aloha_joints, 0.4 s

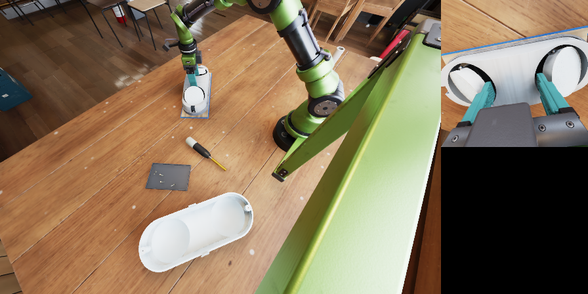R joints -23 42 -21 81 -7 73 121, 491 72 84, -2 -3 -100, -63 78 -1, 75. Camera 21 451 527, 30 -36 -88, -77 -64 0
[-0.393, 0.727, -0.360, 1.405, -0.119, 1.272, 2.106, 0.79]

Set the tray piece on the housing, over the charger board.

[-0.394, 0.729, -0.362, 1.406, -0.116, 1.270, 2.113, 0.76]
